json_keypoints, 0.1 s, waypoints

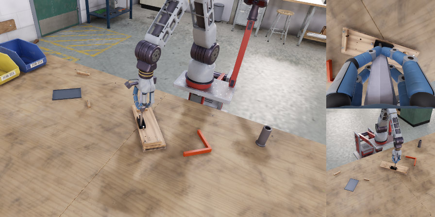R 807 -118 146, 2 -4 -100, -51 -86 2, 0, tips 20 -3 145, 18 7 144, -18 4 145, -18 -7 145. Base. Camera 1562 265 764, -75 -28 -59, -42 91 9
{"arm": {"points": [804.8, -114.0, 265.5, 811.9, -109.9, 145.4, 801.7, -127.1, 145.8], "thumb": [20.4, -3.3, 144.6], "index": [18.4, 7.3, 144.5], "middle": [-18.4, 4.0, 145.4], "ring": [-18.4, -7.0, 144.7]}, "base": [0.0, 0.0, 0.000]}

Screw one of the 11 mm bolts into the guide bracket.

{"arm": {"points": [805.0, -114.7, 263.5, 811.9, -109.9, 143.4, 801.7, -127.1, 143.8], "thumb": [18.0, 20.1, 128.9], "index": [18.4, -27.3, 120.9], "middle": [-18.4, -30.4, 118.9], "ring": [-18.4, 27.4, 120.9]}, "base": [-0.1, 0.4, 0.000]}
